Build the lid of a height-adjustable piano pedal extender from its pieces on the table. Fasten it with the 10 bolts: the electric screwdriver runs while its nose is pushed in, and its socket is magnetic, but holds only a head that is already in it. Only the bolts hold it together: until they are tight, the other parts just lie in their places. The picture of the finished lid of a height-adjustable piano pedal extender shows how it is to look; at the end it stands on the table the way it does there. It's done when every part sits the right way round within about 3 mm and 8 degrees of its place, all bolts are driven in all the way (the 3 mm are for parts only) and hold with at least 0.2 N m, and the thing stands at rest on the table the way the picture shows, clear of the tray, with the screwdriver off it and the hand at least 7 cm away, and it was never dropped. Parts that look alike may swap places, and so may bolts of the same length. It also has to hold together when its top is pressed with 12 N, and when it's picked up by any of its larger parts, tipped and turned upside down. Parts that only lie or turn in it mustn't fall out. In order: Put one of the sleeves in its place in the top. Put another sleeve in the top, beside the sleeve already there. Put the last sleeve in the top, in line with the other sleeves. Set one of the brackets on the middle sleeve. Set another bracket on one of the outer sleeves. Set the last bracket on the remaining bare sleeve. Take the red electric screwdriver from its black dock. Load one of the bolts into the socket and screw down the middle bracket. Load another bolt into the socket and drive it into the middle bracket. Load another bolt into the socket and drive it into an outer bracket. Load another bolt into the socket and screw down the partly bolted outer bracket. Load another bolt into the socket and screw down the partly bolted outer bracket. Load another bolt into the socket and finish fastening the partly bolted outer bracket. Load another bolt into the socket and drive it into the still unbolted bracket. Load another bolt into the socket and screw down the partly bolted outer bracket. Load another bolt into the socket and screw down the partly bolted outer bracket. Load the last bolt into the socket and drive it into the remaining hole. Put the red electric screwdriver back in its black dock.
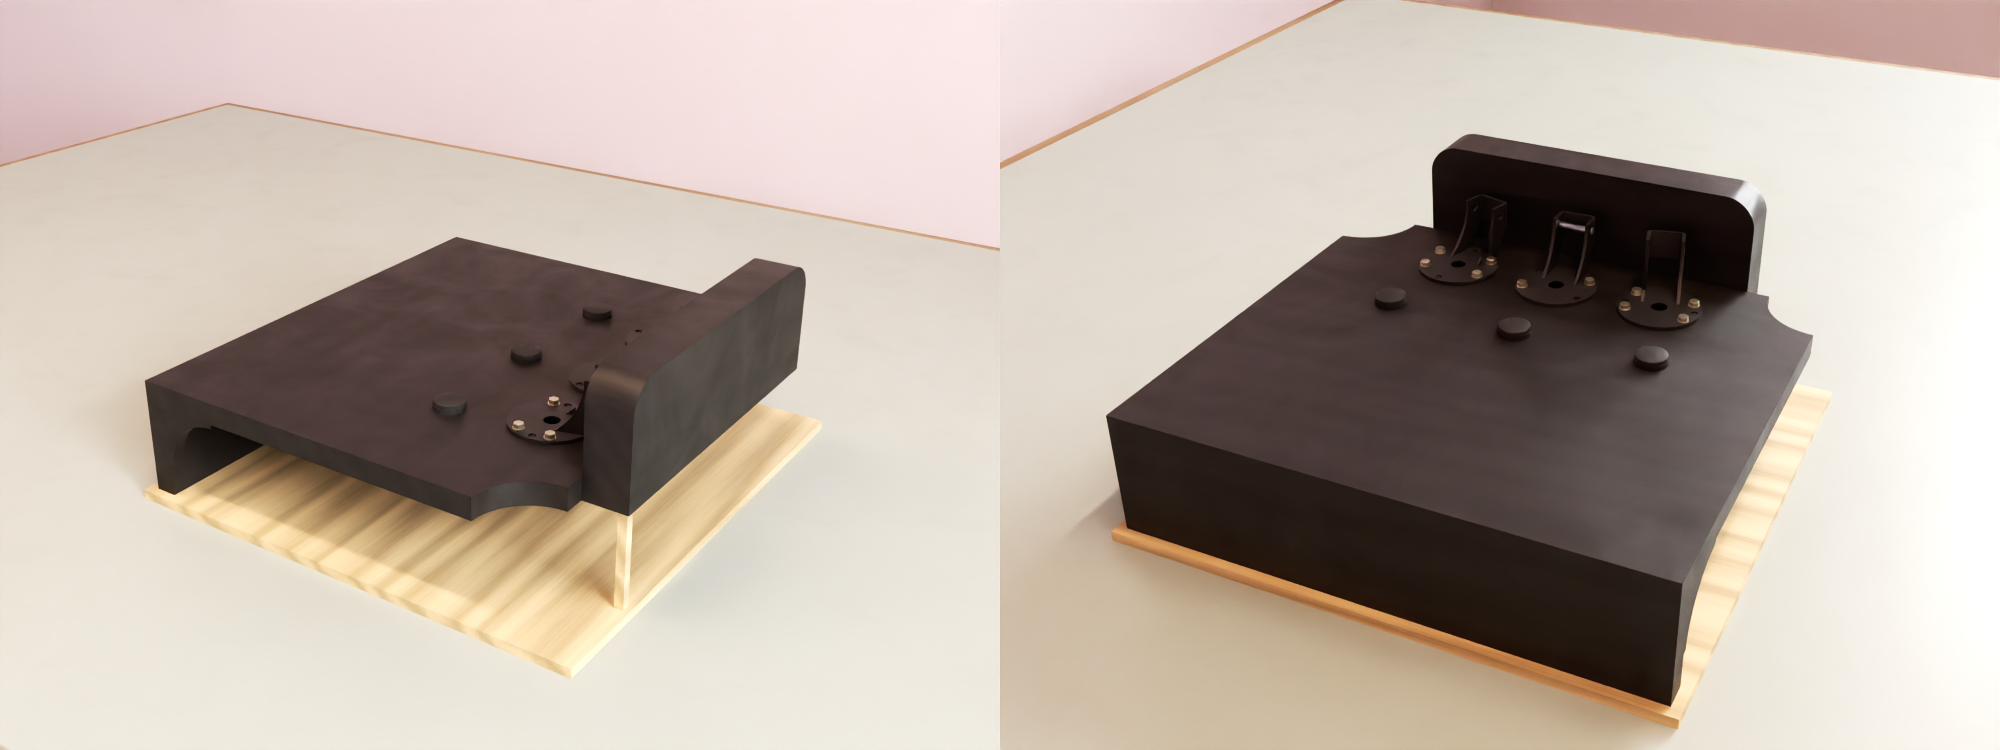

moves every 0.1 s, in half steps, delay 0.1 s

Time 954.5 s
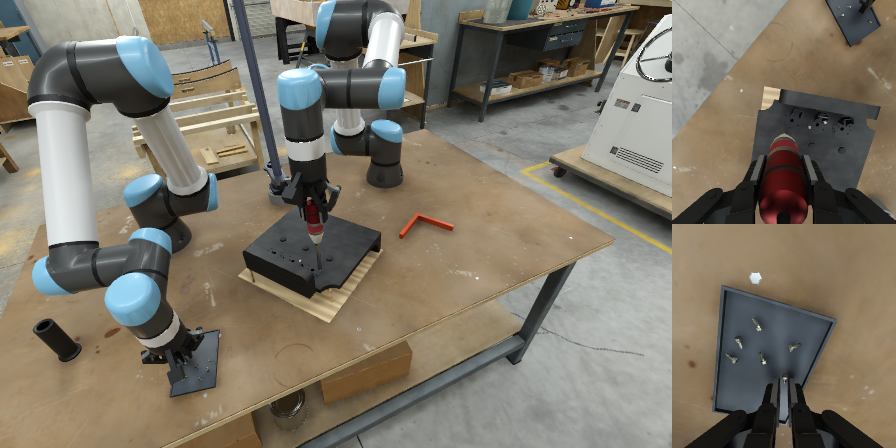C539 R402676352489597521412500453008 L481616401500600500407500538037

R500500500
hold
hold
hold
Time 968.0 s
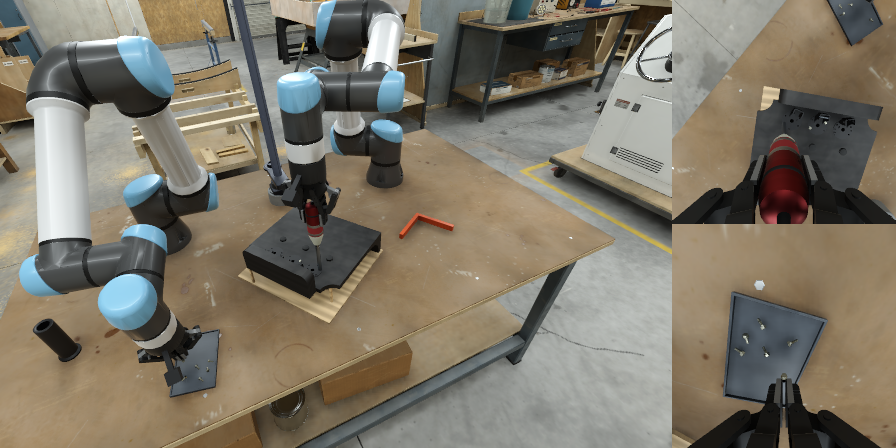C539 R403670351487596524412501452002 L480617402500600500407500538037

R508480501498490487500 L497508501
R512492502499482479500 L497508501
R514498502499478472500
R513496504499478470500 L500508500
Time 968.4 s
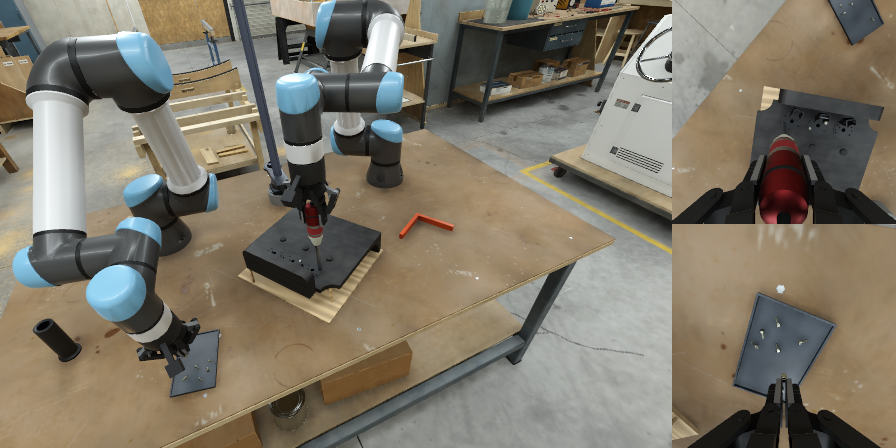C539 R405668351499598522420512442002 L480618402501600500407501538037

R515498505499476470500
R514498502497476470500 L503508499
R516498503499476470500
R516498503500476468500 L500508500
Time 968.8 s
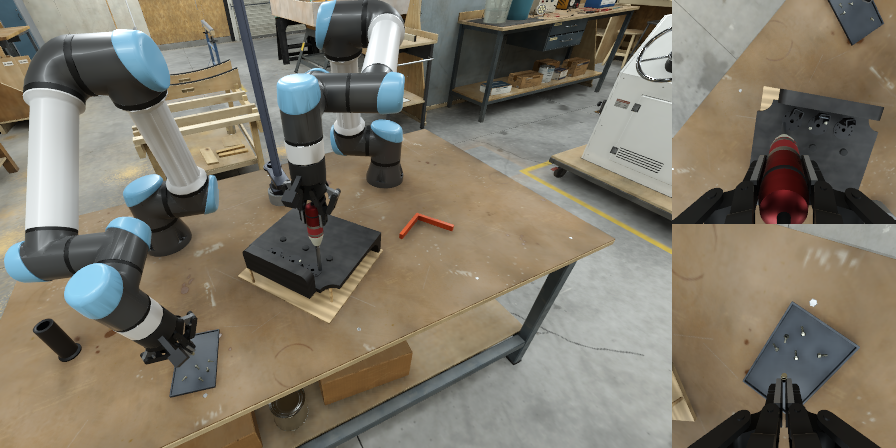C539 R409667352516596522436527428002 L481618401500600501407500538037

R515498505500478468500 L500508500
R515496505497478470500 L502508501
R516494503497476470500 L502508501
R516494503499476470500
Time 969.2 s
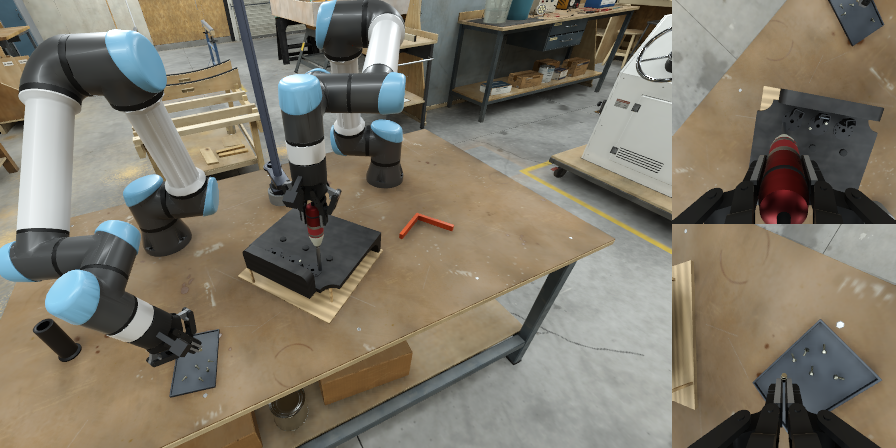C539 R412666353534591525457538418002 L481618402500600500407500537037

R516496503499476470500
R516496503499476470500
R516496503500476468500
R515496505500476468500
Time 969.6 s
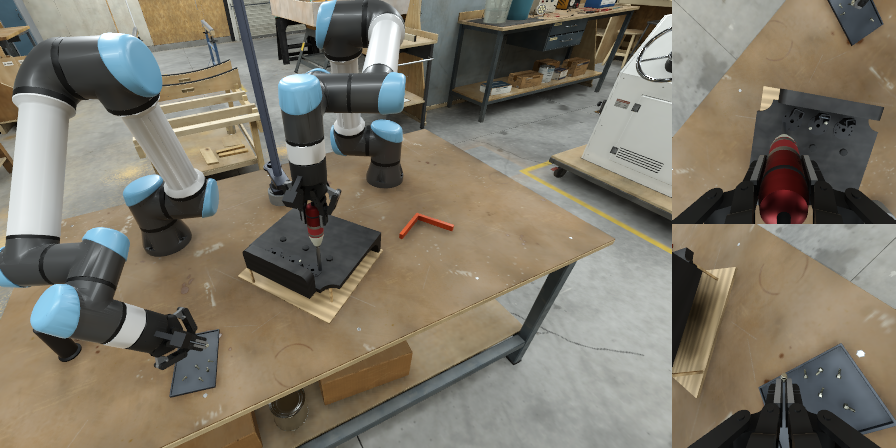C539 R416665353548582532482544412002 L481618402500600500407500538037

R515496505499478470500
R513496504499478470500
R515496505499476470500
R515496505499476470500
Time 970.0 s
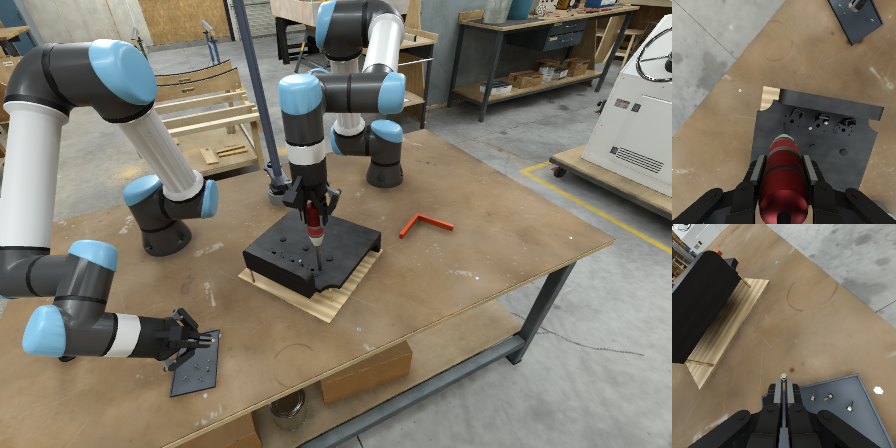C539 R419664355559571540508544411002 L481618402500600500407500538037

R516496503499476470500
R513496504499476470500
R513496504499476470500
R515494505499476470500
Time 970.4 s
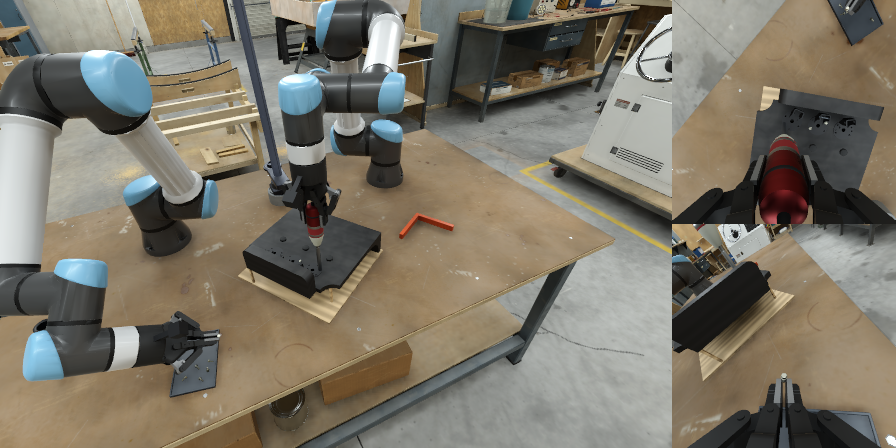C539 R422663355565558550533538413002 L481618402500600500407500538037

R515494507499474470500
R515494505499476470500
R513496504499476470500
R513496504500474468500
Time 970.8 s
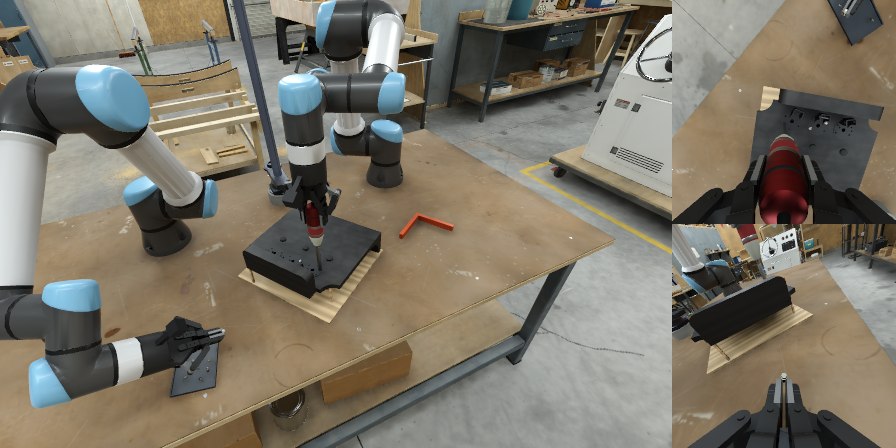C539 R426662357566544561555526421002 L481618402500600500407500538037

R513496504502476469500
R513498504501476471500
R511498504499476470500
R513496506499476470500
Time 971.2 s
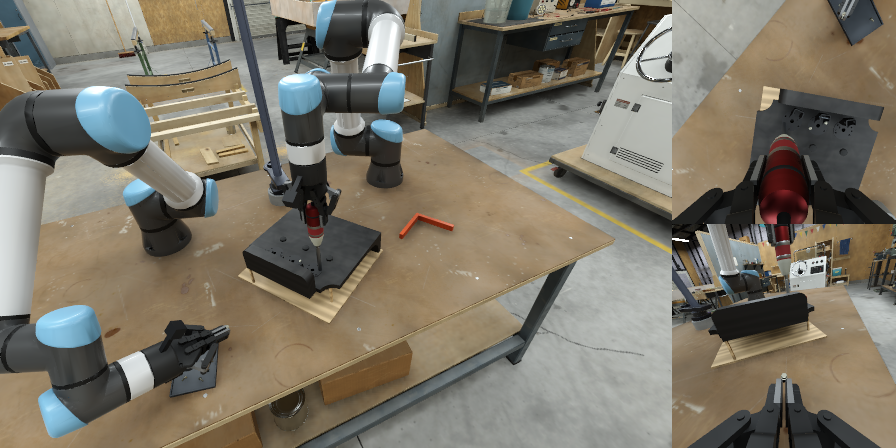C539 R428661357562530572573511433002 L481618402500600500407500538037

R521494520500480475500
R529494535499484483500
R530496537501492492500
R524498529501498496500
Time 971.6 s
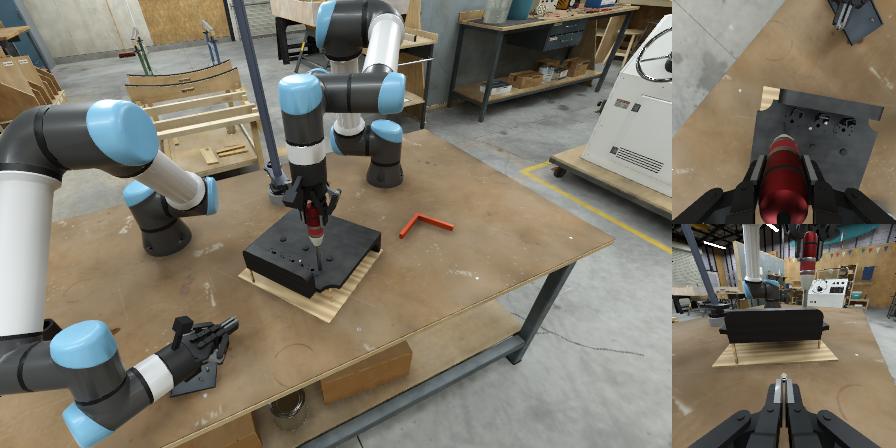C539 R434660363557523579581501441002 L481618402500600500407500538037

R514498515
L500508500
R500500500
hold
hold
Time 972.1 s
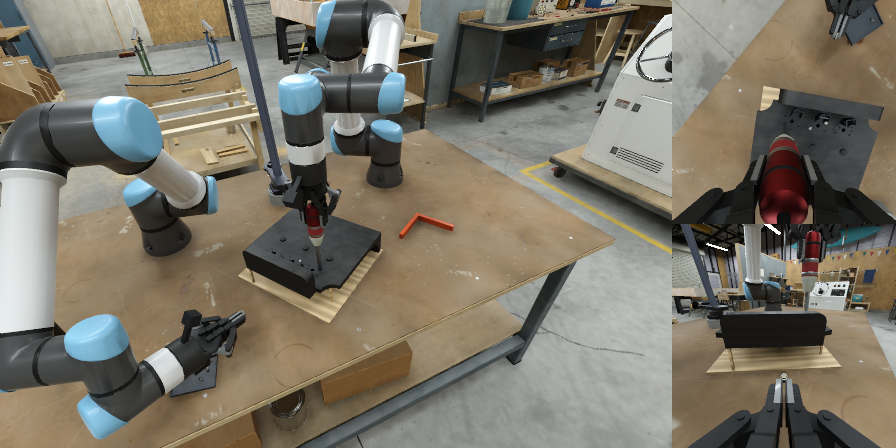C539 R436659365557522579581500441002 L481618402500600500407500538037

R500500500
hold
hold
hold
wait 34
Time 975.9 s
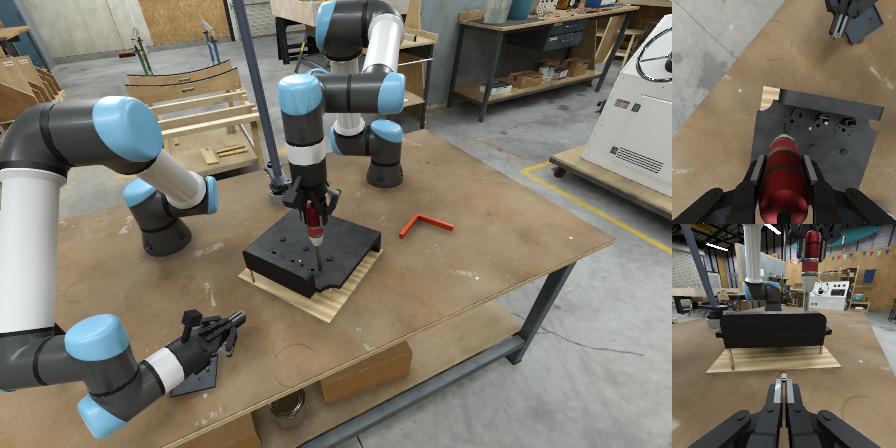C539 R436659365557522579581500441002 L481618402500600500407500538037

hold
hold
hold
hold
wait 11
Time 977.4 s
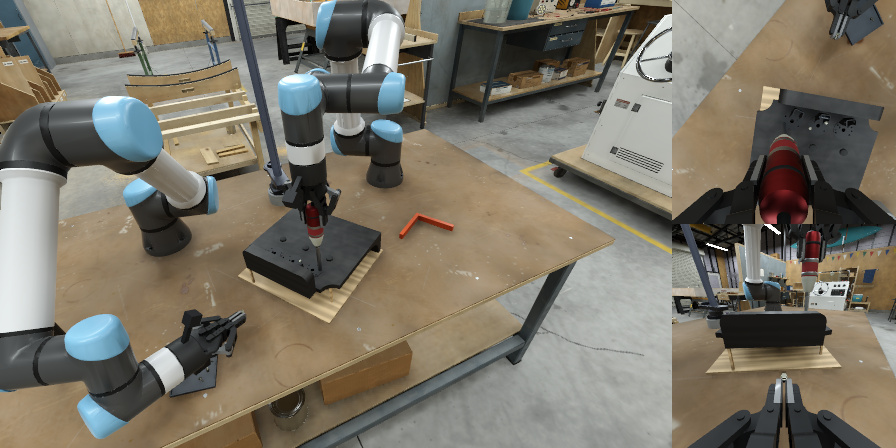C539 R436659365557522579581500441002 L481618402500600500407500538037

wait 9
L500504500
L500498500
L500492500
L500488500
L501486498
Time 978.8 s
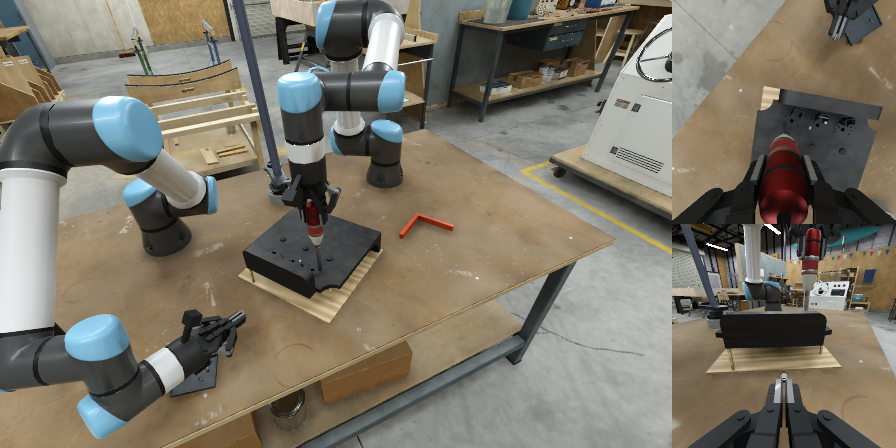C539 R436659365557522579581500441002 L481617402500600500407500538037

hold
L500496500
hold
hold
